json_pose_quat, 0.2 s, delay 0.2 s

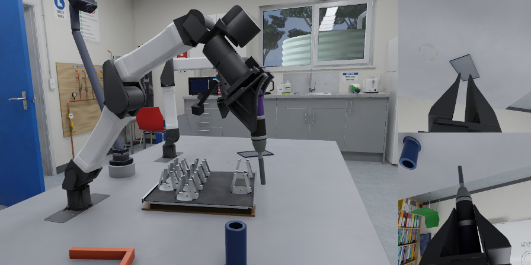R 565 -316 250, 63 -5 -77, 9 100 1, 33. L 298 415 187, 24 0 -97, 0 100 0, 15. Camera 672 -941 344, -34 93 -16, 94 34 -3
{"right": {"position": [0.565, -0.316, 0.250], "rotation": [0.338, 0.043, 0.940, -0.012], "gripper": 0.033}, "left": {"position": [0.298, 0.415, 0.187], "rotation": [0.120, -0.001, 0.993, 0.002], "gripper": 0.015}}

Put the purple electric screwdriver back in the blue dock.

{"right": {"position": [0.549, -0.395, 0.242], "rotation": [0.318, 0.103, 0.942, -0.036], "gripper": 0.023}, "left": {"rotation": [0.120, -0.001, 0.993, 0.001]}}
